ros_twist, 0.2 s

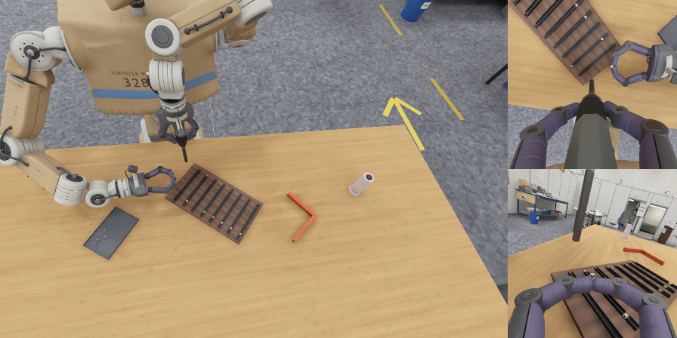R 352 -26 832, -2 99 -12, 98 5 21, 0, tips 0 -7 130, 0 6 130. L 317 20 994, -1 0 -100, 3 -100 0, 23, tips 0 19 145, 0 -20 146. Base. Camera 794 -9 1637, -42 27 -86, 35 93 12

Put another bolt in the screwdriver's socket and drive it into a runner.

right_twist: {linear: {x: -0.042, y: 0.090, z: 0.016}, angular: {x: 0.23, y: 0.74, z: -0.12}}
right_gripper: {position: 0.000}
right_thumb: {thumb_x: 0.000, thumb_y: 0.000, thumb_z: 0.000}
right_index: {index_x: 0.000, index_y: 0.000, index_z: 0.000}
left_twist: {linear: {x: 0.000, y: 0.000, z: 0.000}, angular: {x: 0.00, y: 0.00, z: 0.00}}
left_gripper: {position: 0.007}
left_thumb: {thumb_x: 0.000, thumb_y: 0.000, thumb_z: 0.000}
left_index: {index_x: 0.000, index_y: 0.000, index_z: 0.000}
cmd_vel: {linear: {x: 0.000, y: 0.000}, angular: {z: 0.00}}
